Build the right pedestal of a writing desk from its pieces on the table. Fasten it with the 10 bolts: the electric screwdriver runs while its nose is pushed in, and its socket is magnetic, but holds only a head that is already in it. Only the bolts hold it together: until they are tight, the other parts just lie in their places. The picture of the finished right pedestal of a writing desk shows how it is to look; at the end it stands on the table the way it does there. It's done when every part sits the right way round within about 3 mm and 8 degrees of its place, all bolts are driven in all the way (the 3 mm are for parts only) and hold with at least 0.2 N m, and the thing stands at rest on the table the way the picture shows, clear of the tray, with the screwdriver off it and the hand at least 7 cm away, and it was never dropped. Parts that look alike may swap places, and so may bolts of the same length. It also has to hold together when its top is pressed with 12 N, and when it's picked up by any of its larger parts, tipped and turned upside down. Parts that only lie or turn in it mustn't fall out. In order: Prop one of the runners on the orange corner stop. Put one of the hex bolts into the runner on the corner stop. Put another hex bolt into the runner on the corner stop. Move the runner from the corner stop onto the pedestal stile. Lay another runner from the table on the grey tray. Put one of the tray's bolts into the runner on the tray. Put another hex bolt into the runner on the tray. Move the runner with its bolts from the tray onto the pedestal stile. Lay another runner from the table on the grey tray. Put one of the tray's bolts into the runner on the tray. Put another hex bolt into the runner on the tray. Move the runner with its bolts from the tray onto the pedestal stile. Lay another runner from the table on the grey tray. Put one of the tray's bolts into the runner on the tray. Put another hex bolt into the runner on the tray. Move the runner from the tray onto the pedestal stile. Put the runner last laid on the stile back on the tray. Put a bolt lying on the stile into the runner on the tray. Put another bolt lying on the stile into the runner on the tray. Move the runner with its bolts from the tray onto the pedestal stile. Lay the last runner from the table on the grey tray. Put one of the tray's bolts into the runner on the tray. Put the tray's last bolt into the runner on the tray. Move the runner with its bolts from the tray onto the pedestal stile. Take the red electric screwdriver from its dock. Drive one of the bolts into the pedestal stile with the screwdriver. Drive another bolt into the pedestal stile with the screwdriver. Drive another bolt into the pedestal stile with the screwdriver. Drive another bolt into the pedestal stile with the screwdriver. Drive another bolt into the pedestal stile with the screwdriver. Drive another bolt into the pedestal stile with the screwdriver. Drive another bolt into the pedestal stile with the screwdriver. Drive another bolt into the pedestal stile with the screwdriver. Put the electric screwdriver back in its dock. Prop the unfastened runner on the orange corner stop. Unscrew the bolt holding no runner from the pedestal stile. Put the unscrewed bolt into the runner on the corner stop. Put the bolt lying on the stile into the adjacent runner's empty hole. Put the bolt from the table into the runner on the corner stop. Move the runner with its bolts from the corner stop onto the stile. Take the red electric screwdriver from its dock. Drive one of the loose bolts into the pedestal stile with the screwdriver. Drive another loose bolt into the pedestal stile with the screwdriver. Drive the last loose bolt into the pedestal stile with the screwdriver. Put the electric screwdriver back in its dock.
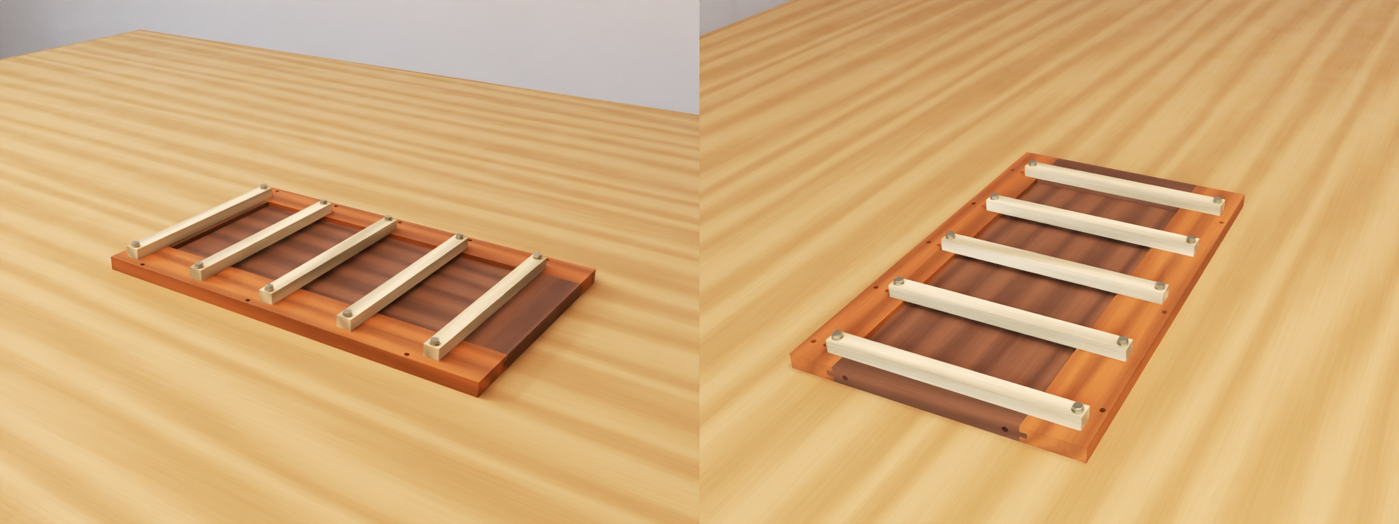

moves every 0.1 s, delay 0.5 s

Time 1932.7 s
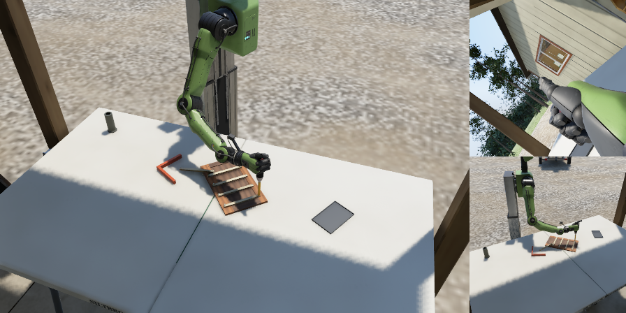C540 R542744539599487507505489401000t565595580i523534563m505530558r489529556e453731614

R499502509496499499500
R498502509495499499500
R498503509495499499500
R498503509495499499500
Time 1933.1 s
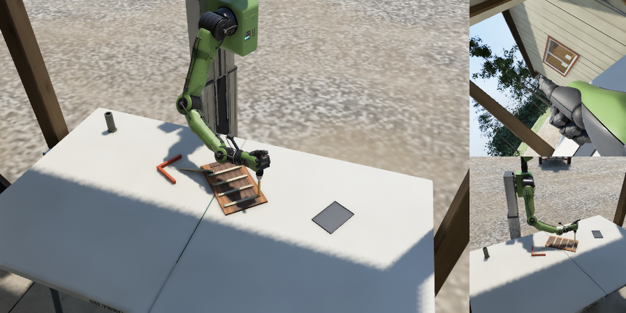C540 R542744543599486511508482402000t565595580i523534563m505530558r489529556e453731615

R499503508495499499500
R499502508495499499500
R499502508495499499500
R499503508495500498500
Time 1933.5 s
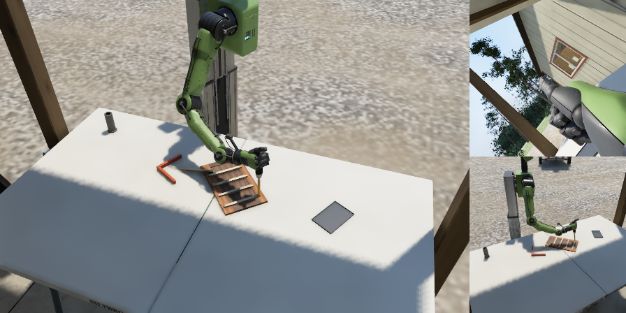C540 R541744546598487513510474404000t565595580i523534563m505530558r489529556e453732617

R499503508495500499500
R498503508495500499500
R498503508495500499500
R499503508495500499500
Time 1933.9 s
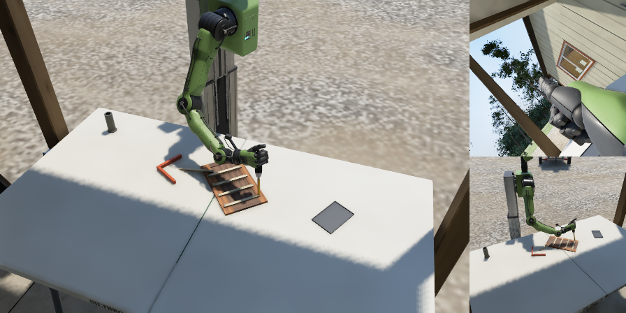C540 R540745550598486515510467406000t565595580i523534563m505530558r489529556e453733618

R499502508496500499500
R499501506496500499500
R499499505497500499500
R500496503499499500500
